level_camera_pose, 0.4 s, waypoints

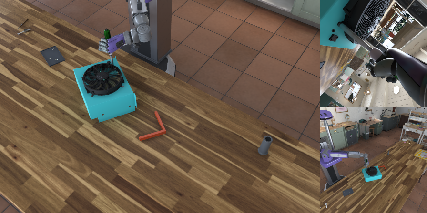R -298 1078 1281, -90 10 42, -40 12 -91, 0, tips 36 64 102, 19 32 74, 5 29 74, -9 26 68, -20 28 64. Base. Camera 1344, 0 77 63, 100 0 0
R425770570410510542460512409000t500500500i500500500m500500500r500500500l500500500 B500500500

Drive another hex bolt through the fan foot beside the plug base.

R425770570410509542460512409000t499502499i500499498l502501494
